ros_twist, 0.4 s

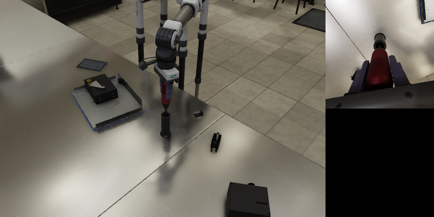R 714 425 221, 1 0 -100, -50 -87 0, 36. Base. Camera 1429 884 856, -64 -42 -64, -55 83 0

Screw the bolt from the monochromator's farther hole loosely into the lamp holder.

twist: {linear: {x: -0.001, y: -0.018, z: 0.149}, angular: {x: 0.00, y: 0.00, z: -0.02}}
gripper: {position: 0.000}
cmd_vel: {linear: {x: 0.000, y: 0.000}, angular: {z: 0.000}}
